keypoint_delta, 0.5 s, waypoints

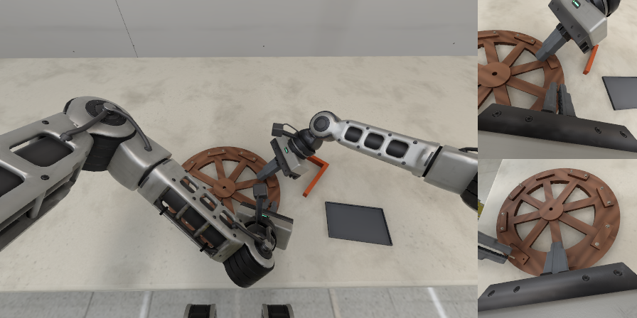R 64 501 321, -65 74 -15, -23 0 97, 0. L 76 487 225, 29 63 72, 93 -1 -37, 6. Base. Head 0 53. Camera 540, 0 80 60, 100 0 0

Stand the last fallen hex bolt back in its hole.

R500500500501500496499500504 L504474515487521485497530470 B500500500 E500500
